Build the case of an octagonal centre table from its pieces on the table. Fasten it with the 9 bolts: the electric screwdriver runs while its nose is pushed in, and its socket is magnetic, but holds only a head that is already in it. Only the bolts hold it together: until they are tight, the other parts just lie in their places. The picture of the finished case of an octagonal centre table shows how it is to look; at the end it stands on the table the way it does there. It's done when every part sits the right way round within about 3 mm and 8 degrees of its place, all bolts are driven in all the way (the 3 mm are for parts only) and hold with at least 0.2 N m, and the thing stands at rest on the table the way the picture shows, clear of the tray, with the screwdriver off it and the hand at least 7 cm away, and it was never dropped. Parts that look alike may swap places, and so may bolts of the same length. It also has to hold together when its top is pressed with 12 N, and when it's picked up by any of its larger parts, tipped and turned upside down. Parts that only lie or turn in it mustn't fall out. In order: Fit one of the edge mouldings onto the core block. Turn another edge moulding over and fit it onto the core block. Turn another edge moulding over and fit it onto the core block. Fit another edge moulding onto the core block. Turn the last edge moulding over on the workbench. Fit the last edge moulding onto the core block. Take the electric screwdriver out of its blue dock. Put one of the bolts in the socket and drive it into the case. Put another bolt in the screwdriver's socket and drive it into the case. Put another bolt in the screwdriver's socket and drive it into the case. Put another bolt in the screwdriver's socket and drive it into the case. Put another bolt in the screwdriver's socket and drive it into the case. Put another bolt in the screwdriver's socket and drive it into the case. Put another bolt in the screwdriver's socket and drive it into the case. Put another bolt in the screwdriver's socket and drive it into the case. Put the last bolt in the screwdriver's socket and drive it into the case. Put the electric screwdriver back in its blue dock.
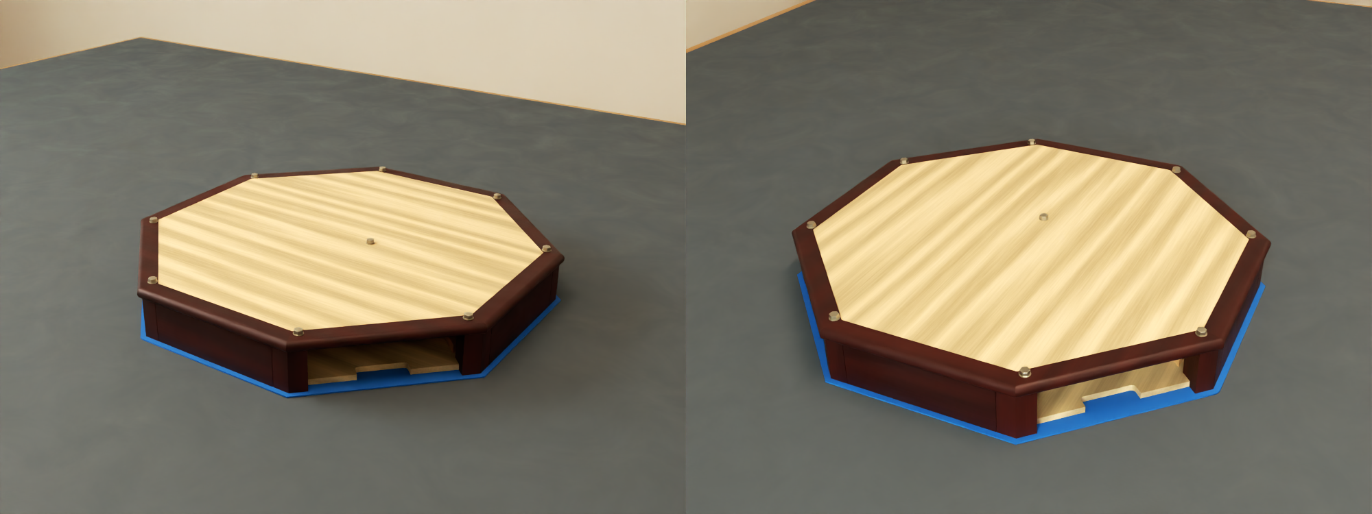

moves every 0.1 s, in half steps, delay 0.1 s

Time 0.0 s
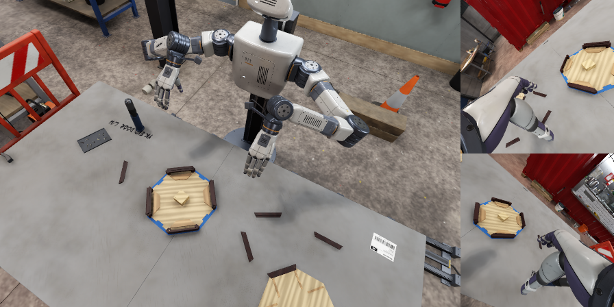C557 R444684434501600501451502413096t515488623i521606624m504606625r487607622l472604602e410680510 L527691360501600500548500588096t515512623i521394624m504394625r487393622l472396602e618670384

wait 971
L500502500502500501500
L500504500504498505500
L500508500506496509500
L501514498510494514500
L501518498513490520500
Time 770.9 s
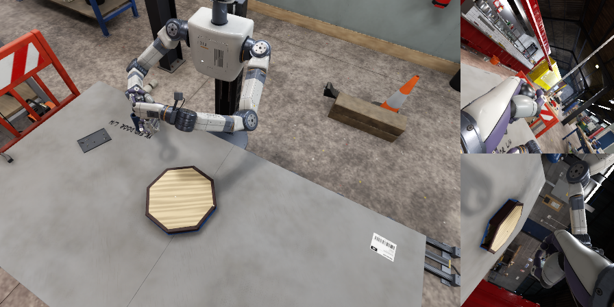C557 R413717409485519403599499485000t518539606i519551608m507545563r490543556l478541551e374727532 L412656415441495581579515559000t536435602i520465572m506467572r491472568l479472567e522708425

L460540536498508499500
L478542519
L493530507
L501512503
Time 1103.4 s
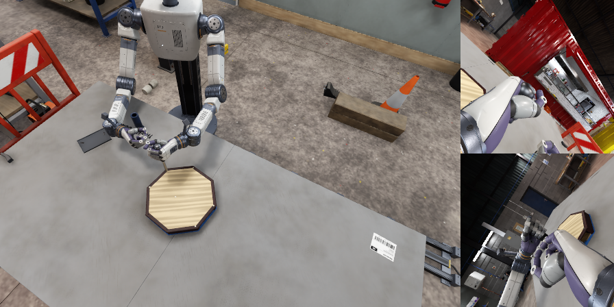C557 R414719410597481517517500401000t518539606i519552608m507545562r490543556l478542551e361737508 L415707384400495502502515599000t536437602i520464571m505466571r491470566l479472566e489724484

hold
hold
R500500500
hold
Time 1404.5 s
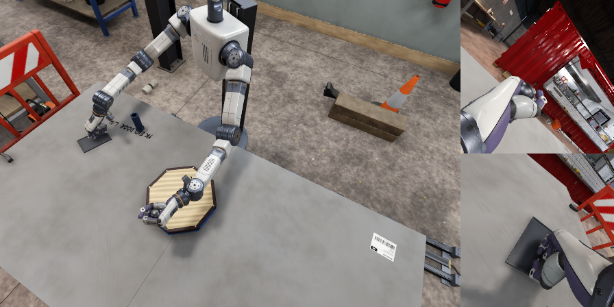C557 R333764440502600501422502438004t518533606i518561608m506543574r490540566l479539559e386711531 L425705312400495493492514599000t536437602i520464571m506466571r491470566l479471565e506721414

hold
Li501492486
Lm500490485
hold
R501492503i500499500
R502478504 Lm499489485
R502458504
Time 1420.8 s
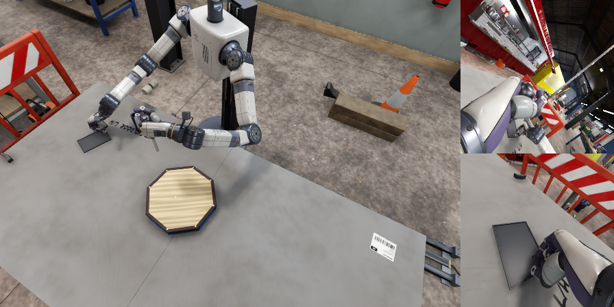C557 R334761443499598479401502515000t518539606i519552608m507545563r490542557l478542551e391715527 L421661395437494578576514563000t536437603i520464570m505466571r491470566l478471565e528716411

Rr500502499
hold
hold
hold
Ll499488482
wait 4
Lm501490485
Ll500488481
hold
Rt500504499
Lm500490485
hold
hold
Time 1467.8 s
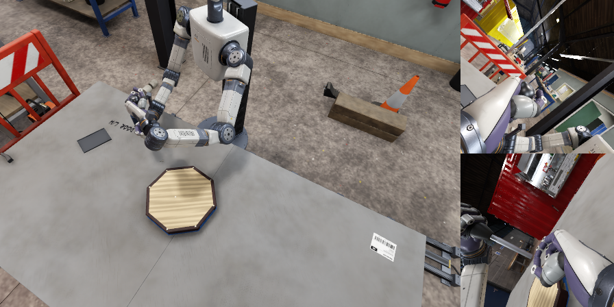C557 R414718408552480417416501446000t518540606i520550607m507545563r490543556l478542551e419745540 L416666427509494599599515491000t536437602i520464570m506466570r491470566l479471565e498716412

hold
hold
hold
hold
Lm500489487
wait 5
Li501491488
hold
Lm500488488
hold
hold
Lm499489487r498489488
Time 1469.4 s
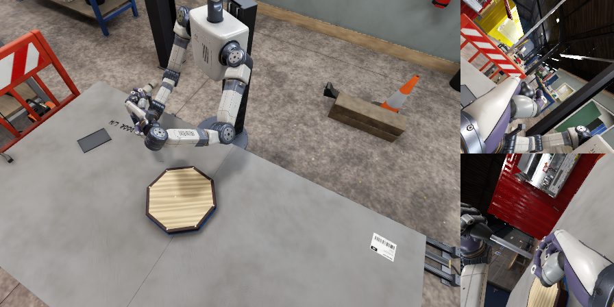C557 R414718408552480417416501446000t518540606i520550607m507545563r490543556l478542551e419745540 L416666427509494599599515491000t536437602i520464570m506465571r491470566l479471565e498716412

hold
Li501492487l498489481
hold
hold
hold
hold
Ll500488481
hold
hold
Lm500490486r499489488
hold
hold
hold
Lm500490485r499489489
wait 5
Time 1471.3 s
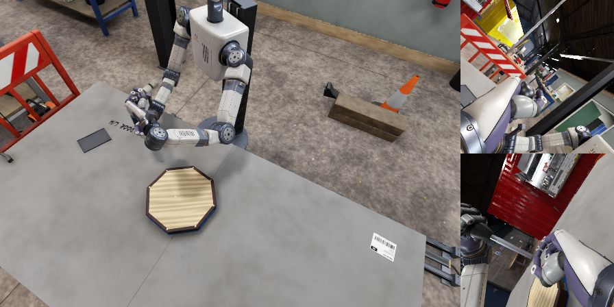C557 R414718408552480417416501446000t518540606i520550607m507545563r490543556l478542551e419745540 L416666427509494599599515491000t536437602i520464570m506466570r491470566l479471565e498716412

hold
Lm500489487
hold
hold
hold
hold
hold
hold
hold
Lm499488488
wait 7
Lm500489486
hold
hold
hold
Lr498489488
Lm500490486
hold
hold
hold
Lm500490485
hold
hold
hold
hold
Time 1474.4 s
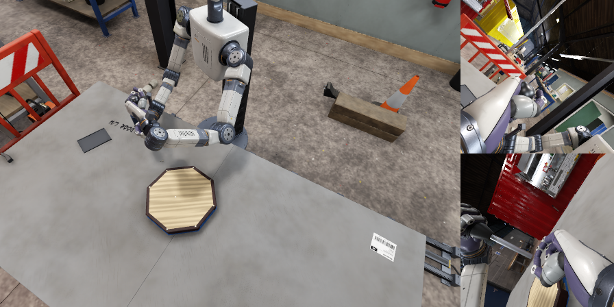C557 R414718408552480417416501446000t518540606i520550607m507545563r490543556l478542551e419745540 L416666427509494599599515491000t536437602i520464570m506466570r491470566l479471565e498716412

Lr499489489
Lm500489487
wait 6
Lm499488488
hold
hold
Li501492486
hold
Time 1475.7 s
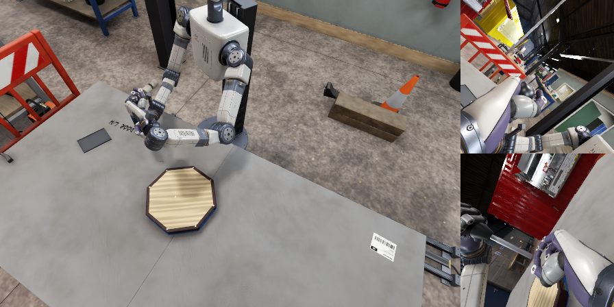C557 R414718408552480417416501446000t518540606i520550607m507545563r490543556l478542551e419745540 L416666427509494599599515491000t536437602i520464570m505465571r491470566l479471565e498716412

hold
hold
hold
hold
hold
Lm500489486
hold
hold
hold
Lm500490486
Li501492487
hold
hold
hold
Lm500490485
hold
hold
hold
Lr499489488
Lm500489487
hold
hold
hold
hold
hold
hold
Lm499488488
hold
Lr498489488
hold
hold
hold
hold
hold
Lr499489489
hold
Lm500489486
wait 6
Lm500490486
hold
hold
Lm500490485
hold
hold
hold
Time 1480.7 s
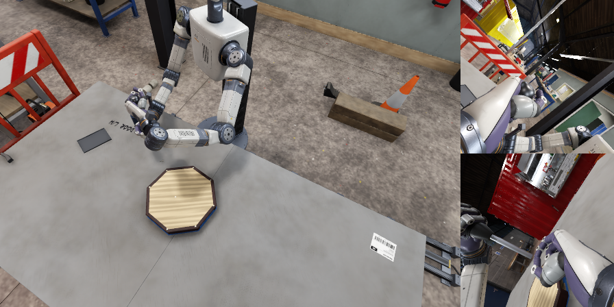C557 R414718408552480417416501446000t518540606i520550607m507545563r490543556l478542551e419745540 L416666427509494599599515491000t536437602i520464570m506466570r491470566l479471565e498716412

hold
Lm500489487
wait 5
Lm499488488
hold
hold
hold
hold
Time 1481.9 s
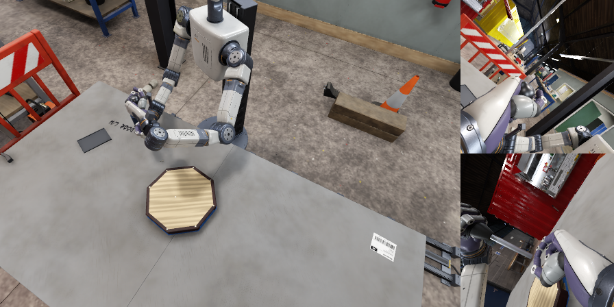C557 R414718408552480417416501446000t518540606i520550607m507545563r490543556l478542551e419745540 L416666427509494599599515491000t536437602i520464570m505466570r491470566l479471565e498716412

Li502491488
hold
hold
hold
hold
hold
Li501492487
hold
Lm500490486
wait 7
Lm500490485
hold
hold
hold
Lm500489487
Ll499489481
hold
Li500492487
hold
hold
hold
hold
Li501492487m499488488
hold
Lr498489488
hold
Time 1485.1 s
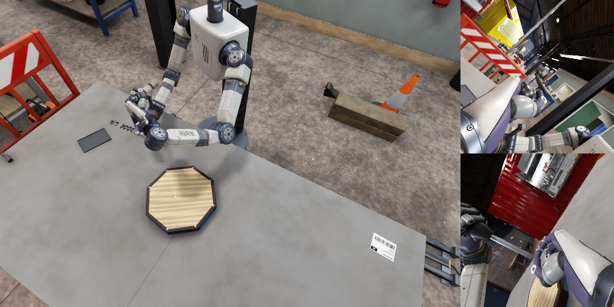C557 R414718408552480417416501446000t518540606i520550607m507545563r490543556l478542551e419745540 L416666427509494599599515491000t536437602i520464570m505466570r491470566l478471565e498716412

hold
hold
Lm500489487l499488481
hold
Lr499489488
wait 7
Li502492487m500489486
hold
Ll500488480
Lr499489489
hold
Li501492487m500490486
hold
Ll499488481
hold
hold
Lm500489486
hold
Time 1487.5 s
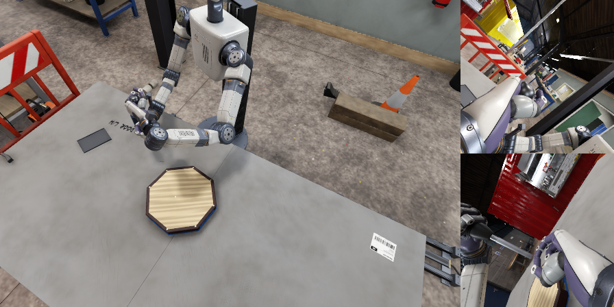C557 R414718408552480417416501446000t518540606i520550607m507545563r490543556l478542551e419745540 L416666427509494599599515491000t536437602i520464570m506466570r491470566l479471565e498716412

hold
hold
hold
hold
Lm499489487
Li500492487
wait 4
Lm500488488r498489489
hold
Li501492486
hold
hold
hold
Lr499489488
Ll498488481
hold
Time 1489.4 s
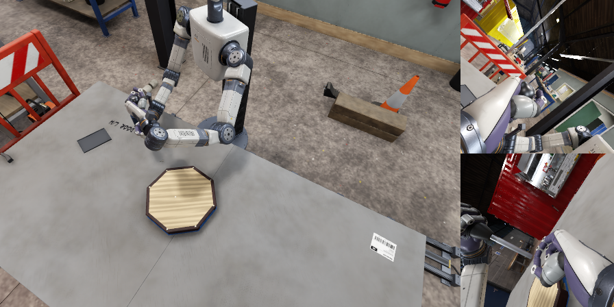C557 R414718408552480417416501446000t518540606i520550607m507545563r490543556l478542551e419745540 L416666427509494599599515491000t536437602i520464570m506466570r491470566l479471565e498716412

hold
hold
hold
Ll499488482
hold
hold
Lm499489486
Li502492487
Ll500488481
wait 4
Li501492487m500490486
hold
hold
Lr498489489
hold
hold
hold
Lr499489489
Lm500489486l499488482
hold
hold
Lm500489486
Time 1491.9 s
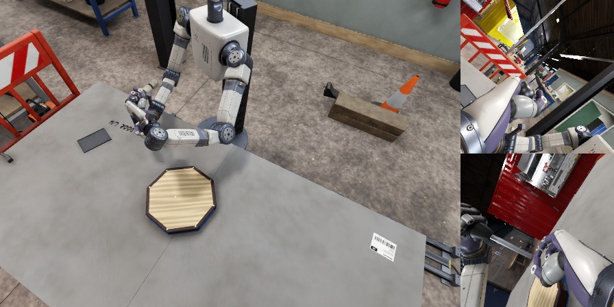C557 R414718408552480417416501446000t518540606i520550607m507545563r490543556l478542551e419745540 L416666427509494599599515491000t536437602i520464570m506466570r491470566l479471565e498716412

hold
hold
hold
Li500491487
Lm500489487
hold
hold
hold
hold
Li501492487
Lm499488488
hold
hold
hold
Lr499489488l498489481
hold
hold
hold
Ll499488481
Li502492487
Ll500488481
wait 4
Lm500489486
hold
hold
Li501491487
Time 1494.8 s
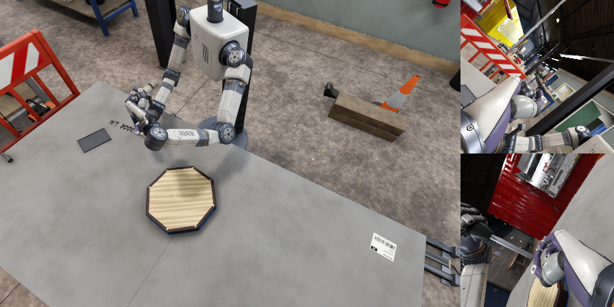C557 R414718408552480417416501446000t518540606i520550607m507545563r490543556l478542551e419745540 L416666427509494599599515491000t536437602i520464570m505465571r491470566l479471565e498716412

Lr498489488
hold
hold
Lm500490486
hold
hold
hold
Lm500489486
hold
hold
hold
hold
hold
Li501491487m500489487r499489489
hold
hold
hold
hold
Lm499488488
hold
hold
hold
hold
Lr499489488
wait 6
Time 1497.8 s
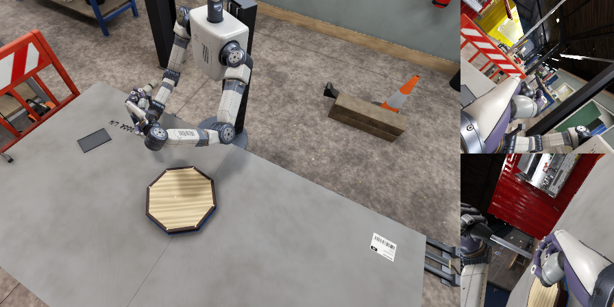C557 R414718408552480417416501446000t518540606i520550607m507545563r490543556l478542551e419745540 L416666427509494599599515491000t536437602i520464570m505465571r491470566l479471565e498716412

Lm500489487
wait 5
Lr498489488
Lm500489486l499488481
hold
hold
hold
Li500492487m500489486
hold
hold
hold
Li501492487
hold
hold
Lr499489488
hold
hold
hold
hold
Lm499489488
hold
hold
hold
hold
Lm500488488
hold
hold
Li502492487
hold
hold
hold
Li501492487
hold
Lm500489486
hold
Lr499489489
hold
hold
hold
Lm499489486
hold
hold
hold
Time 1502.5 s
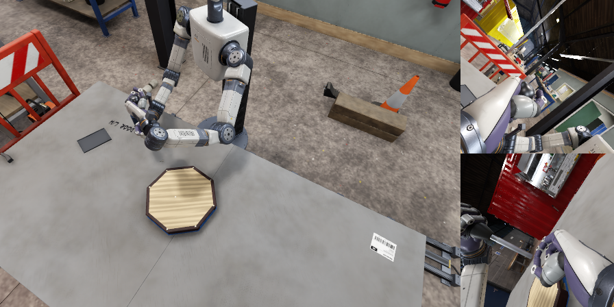C557 R414718408552480417416501446000t518540606i520550607m507545563r490543556l478542551e419745540 L416666427509494599599515491000t536437602i520464570m505466570r491470566l479471565e498716412

hold
Lm500489487l498489481
hold
hold
Ll499488481
Lr498489488
Li500492487
hold
hold
Ll500488481
hold
hold
Li501492486r499489488
Lm500488488
hold
hold
hold
hold
hold
hold
Lm499488488
hold
hold
hold
Li502492487
Lm500489487
hold
hold
Lm500489486
Li501492487l499488481
hold
hold
hold
hold
hold
hold
Lm500490486
hold
hold
hold
hold
hold
hold
Lm499489487
Li500492487
hold
hold
hold
hold
Li501492487
Ll498489481
Lm500488488
hold
Ll499488481
hold
hold
hold
Ll500488481
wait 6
Li502492487
hold
Lr499489489
Li501492487
hold
hold
hold
hold
Lm499488488
hold
hold
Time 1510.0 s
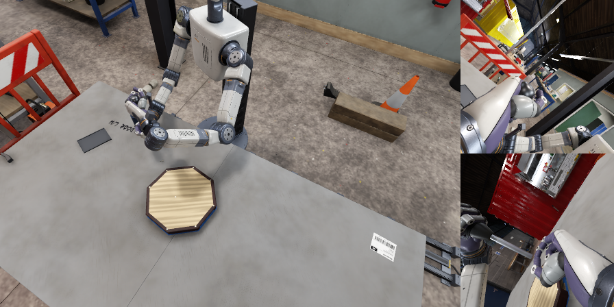C557 R414718408552480417416501446000t518540606i520550607m507545563r490543556l478542551e419745540 L416666427509494599599515491000t536437602i520464570m505465571r491470566l479471565e498716412

hold
Lr498489488
Lm500489487
hold
Ll499488481
hold
hold
hold
hold
Lm500489486
hold
hold
Lr499489488
hold
hold
hold
Li500492487m500489486
hold
hold
Lm500489486
hold
hold
Li501492487
hold
hold
hold
hold
Lr499489489
Ll498489481
Lm499489487
hold
Ll499488481
Lm500488488
hold
hold
Ll500488481
hold
hold
hold
Li502492487
Lr498489488
hold
hold
hold
Li501492487
Lr499489488
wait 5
Lm499488488
hold
hold
Ll499489481
hold
hold
Lm500489487
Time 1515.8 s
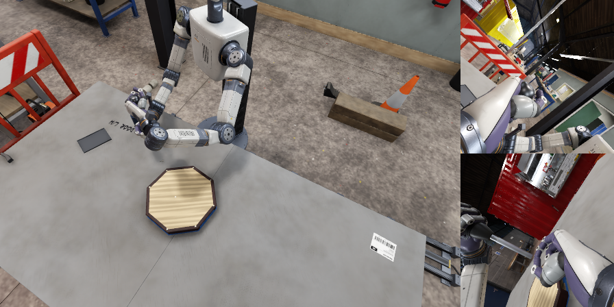C557 R414718408552480417416501446000t518540606i520550607m507545563r490543556l478542551e419745540 L416666427509494599599515491000t536437602i520464570m505465571r491470566l479471565e498716412

hold
hold
Li500492487
hold
hold
Lm500489486l499488481
hold
hold
hold
Li501492487
Lm500489486
hold
hold
Lm500489486
hold
hold
hold
hold
hold
hold
Lm499489487
hold
Ll500488481
Lm500488488
Li502492487
hold
hold
hold
hold
Li501492487l499488481
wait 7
Lm499488488
hold
hold
hold
hold
hold
Li500491487
Ll498488481
hold
hold
Lr498489489
Lm500489486l499488481
hold
Li501492487
hold
hold
hold
Ll500488481
hold
Lm500490486r499489488
Li502492487
hold
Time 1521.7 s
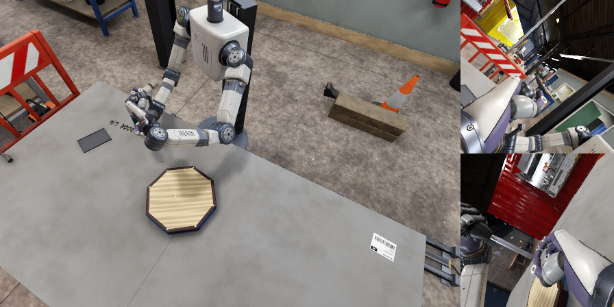C557 R414718408552480417416501446000t518540606i520550607m507545563r490543556l478542551e419745540 L416666427509494599599515491000t536437602i520464570m505466570r491470566l479471565e498716412

Lm500489486
hold
hold
Lm500489487
hold
Li501492487
hold
hold
Ll499488481
hold
Lm500488488
hold
hold
hold
Lm499488488
Li500491487
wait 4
Lm500489487
hold
Li501492487
hold
hold
hold
Lm500489486
hold
hold
hold
Lm500489486
Li502492487
hold
hold
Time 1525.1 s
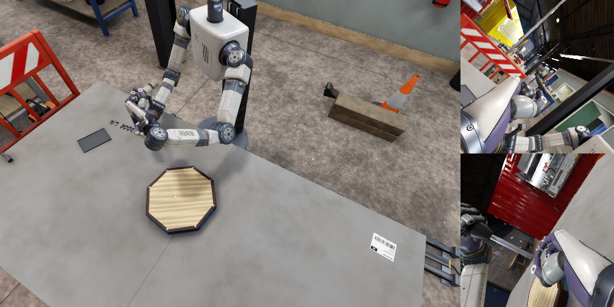C557 R414718408552480417416501446000t518540606i520550607m507545563r490543556l478542551e419745540 L416666427509494599599515491000t536437602i519464570m506466570r491470566l478471565e498716412

hold
hold
hold
Li501492487
hold
hold
hold
Lm499489488
Ll498488481
hold
hold
hold
Lm500488488
Ll499488481
hold
Li500491487
hold
hold
Ll500488481
hold
Li501492487
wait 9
Lm499488488r499489489
Li502492487
Ll499488481
hold
hold
hold
Lm500489487
Li501492487r499489488
hold
hold
Lm500489486
hold
hold
hold
Lm500489486
hold
hold
hold
hold
Li500492487
hold
hold
hold
Lr498489488
hold
hold
Li501492487
hold
hold
Ll498488482
Lm499488488
hold
hold
hold
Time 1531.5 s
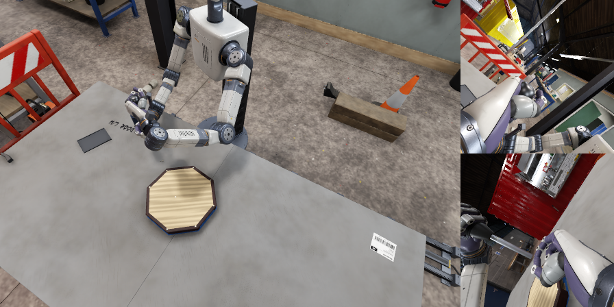C557 R414718408552480417416501446000t518540606i520550607m507545563r490543556l478542551e419745540 L416666427509494599599515491000t536437602i520464570m505466570r491470566l478471565e498716412

Ll499488481
hold
hold
Lr499489488
Lm500489487l500488481
hold
hold
hold
hold
Li502492487
hold
Lm500489486
hold
hold
Li501492487
Lm500489486
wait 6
Lm499489487r499489489
hold
Ll499488482
hold
Li500492487m500488488
hold
hold
hold
hold
Li501492487
hold
hold
hold
Lr498489488
hold
hold
Lr499489488
hold
hold
hold
Ll498489481
hold
hold
hold
Ll499488481
hold
Ll500488481
hold
Li502492487
hold
hold
Li501492487m499488488
hold
hold
hold
hold
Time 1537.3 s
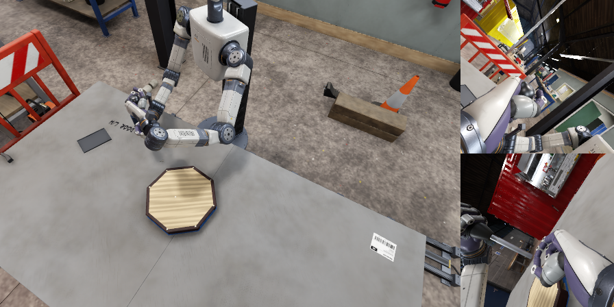C557 R414718408552480417416501446000t518540606i520550607m507545563r490543556l478542551e419745540 L416666427509494599599515491000t536437602i520464570m505465571r491470566l479471565e498716412

hold
Lm500489487
hold
hold
hold
hold
Lm500489486
hold
hold
hold
Lm500489486
hold
hold
hold
hold
Li500492487
hold
hold
hold
hold
Li501492487
hold
hold
Lm499489488
hold
hold
hold
hold
Lm500488488
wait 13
Li502492487
hold
hold
hold
hold
hold
Li501492487
hold
hold
hold
hold
hold
hold
hold
hold
hold
Li500492486
hold
hold
Lr498489487
Ll499488482
hold
hold
Li501492487
hold
Lr499489488
hold
hold
hold
hold
hold
hold
hold
hold
hold
hold
hold
hold
Lm500489486
hold
Li502492487
hold
hold
hold
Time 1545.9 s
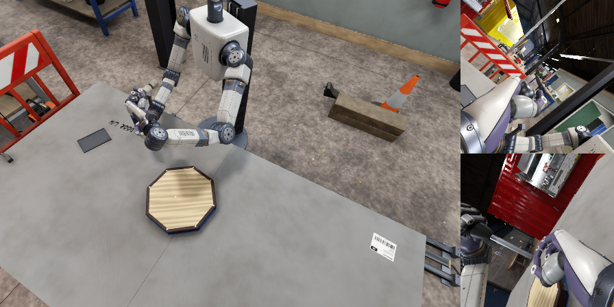C557 R414718408552480417416501446000t518540606i520550607m507545563r490543556l478542551e419745540 L416666427509494599599515491000t536437602i520464570m505466570r491470566l479471565e498716412

Li501492487m499489487
hold
hold
hold
Lr499489489
hold
Ll499488481
hold
hold
hold
hold
hold
Lm500488488r498489488
hold
hold
Li500492487
hold
hold
hold
hold
Li501492487r499489488
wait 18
Li502492487
hold
hold
hold
Li501492487
hold
hold
hold
hold
hold
Lm500488489
hold
hold
hold
Lm499489487
hold
hold
hold
hold
Li500492487m500490486
hold
hold
hold
hold
Li501492487
hold
Lm500490486
hold
hold
Lm500489486
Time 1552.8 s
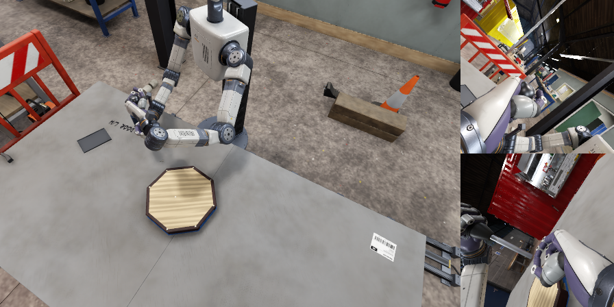C557 R414718408552480417416501446000t518540606i520550607m507545563r490543556l478542551e419745540 L416666427509494599599515491000t536437603i520464570m506466570r491470566l479471565e498716412

hold
hold
hold
Lm500489487
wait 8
Lm499488488
hold
hold
hold
hold
hold
hold
Li502492487
hold
hold
Li501492487
hold
hold
hold
hold
hold
hold
Lm500488488
hold
hold
hold
hold
Lm500489487
hold
hold
hold
hold
Lm500489486
hold
Li500492487m500490486
hold
hold
hold
hold
hold
Li501492487
hold
hold
Lm499489487
hold
hold
Ll500488482
hold
hold
hold
hold
Ll499488482
hold
hold
Lm500488488
hold
hold
hold
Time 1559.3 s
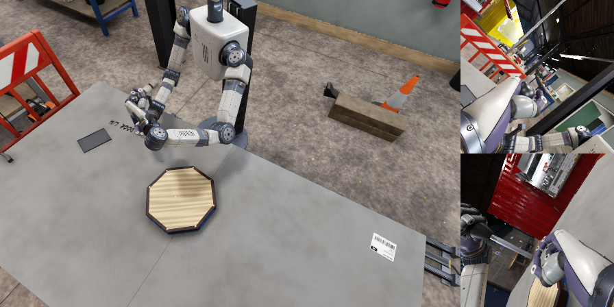C557 R414718408552480417416501446000t518540606i520550607m507545563r490543556l478542551e419745540 L416666427509494599599515491000t536437603i519464570m505466570r491470566l479471565e498716412

hold
hold
hold
hold
hold
Li502492487
hold
Ll498488481
Li501492487
hold
hold
hold
hold
hold
hold
Ll499488481
hold
hold
hold
hold
Ll500488481
hold
hold
hold
hold
hold
Li500492487
hold
Lm499488488l499488481
hold
hold
Li501492487
hold
Lm500489487
hold
hold
Lm500490486
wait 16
Ll498488481
Li502492487
hold
hold
Li501492487
Ll499488481
hold
hold
Lm499488488
hold
Ll500488481
hold
hold
Lm500489487
hold
hold
hold
Lm500489486
hold
Lm500490486
hold
hold
hold
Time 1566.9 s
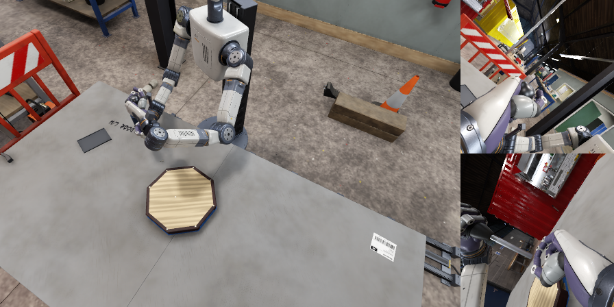C557 R414718408552480417416501446000t518540606i520550607m507545563r490543556l478542551e419745540 L416666427509494599599515491000t536437603i520464570m506466570r491470566l479471565e498716412

hold
Li500492487
hold
Ll499488482
hold
hold
hold
Li501492487
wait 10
Lm499488488
hold
hold
Ll498488481
hold
Lm500489487
hold
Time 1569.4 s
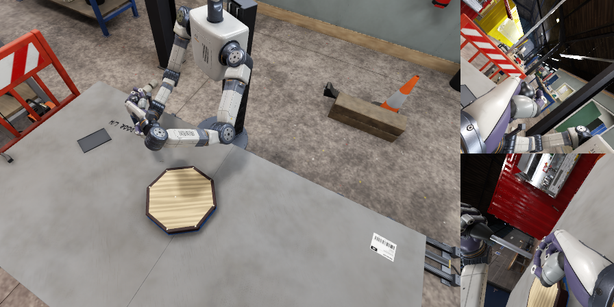C557 R414718408552480417416501446000t518540606i520550607m507545563r490543556l478542551e419745540 L416666427509494599599515491000t536437603i520464570m506466570r491470566l479471565e498716412

hold
Lr499489489l499488482
hold
hold
hold
Li502492487m500490486
Ll500488481
hold
hold
Li501492487m500489486
hold
hold
hold
Lr498489488
hold
hold
hold
Lm499489487
hold
hold
Lr499489488
hold
Li500492487
hold
Lm500488488l499488482
hold
hold
hold
Li501492487
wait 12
Ll498489481
hold
hold
hold
hold
Ll500488481
hold
hold
hold
hold
Li502492487
hold
hold
Li501492487
hold
hold
hold
hold
hold
hold
hold
hold
Lm499488488
hold
hold
hold
hold
Lm500489487
hold
hold
Li500492487
Lm500489486
hold
hold
Lm500490486
hold
hold
Li501492487
hold
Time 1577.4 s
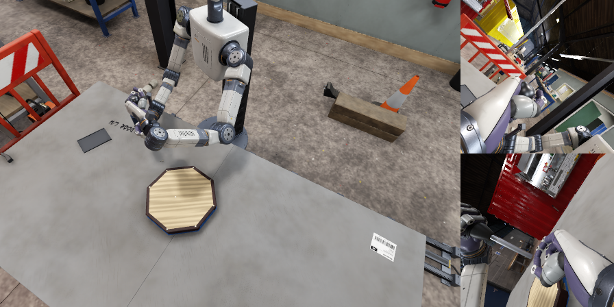C557 R414718408552480417416501446000t518540606i520550607m507545563r490543556l478542551e419745540 L416666427509494599599515491000t536437603i519464570m506466570r491470566l479471565e498716412

Ll499488482
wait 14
Lm499489488
hold
hold
hold
hold
hold
hold
hold
hold
Li502492487
hold
Lm500488488r498489488
Li501492487
hold
hold
hold
Lm500489487
Lr499489488
hold
hold
hold
Lm500490486
hold
hold
hold
hold
hold
hold
hold
hold
Li500492487
hold
hold
Lm499489487
hold
hold
Li501492487
hold
hold
hold
hold
hold
hold
hold
hold
hold
Lm500488488
hold
hold
hold
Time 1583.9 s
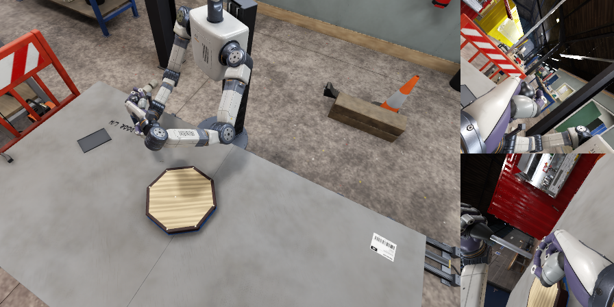C557 R414718408552480417416501446000t518540606i520550607m507545563r490543556l478542551e419745540 L416666427509494599599515491000t536437603i520464570m506466570r491470566l479471565e498716412

hold
hold
Ll500488481
hold
hold
hold
hold
Ll499488481
hold
Li502492487
hold
hold
Li501492487
hold
hold
hold
hold
Ll499488482
hold
hold
Lm500490486
hold
hold
hold
hold
Lr499489489
hold
Li500492487
Lm499489487
hold
Ll498488482
hold
hold
Li501492487
Lr498489488
hold
Ll499488481
hold
Lr499489488
Ll500488481
hold
hold
hold
Lm500489488
hold
hold
hold
hold
hold
hold
hold
hold
hold
hold
Li502492487
hold
hold
Li501492487
Lm500488488l499488481
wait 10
Lm499489488
hold
hold
Li500492487
hold
hold
hold
Li501492487
hold
hold
hold
Lr499489487
hold
hold
Ll498488481
hold
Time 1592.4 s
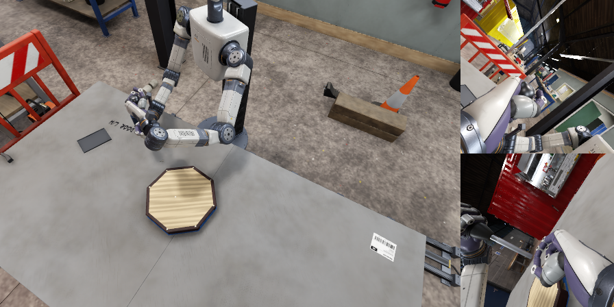C557 R414718408552480417416501446000t518540606i520550607m507545563r490543556l478542551e419745540 L416666427509494599599515491000t536437603i520464570m505466570r491470566l479471565e498716412

Lr499489488
Lm500489487
hold
Ll499488482
hold
hold
Lm500490486
hold
Ll500488481
hold
hold
Lr498489488
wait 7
Li502492487r499489489l499488482
hold
hold
Li501492487
hold
hold
hold
hold
Lm499488488
hold
hold
hold
hold
hold
Lm500489487
Lr499489488
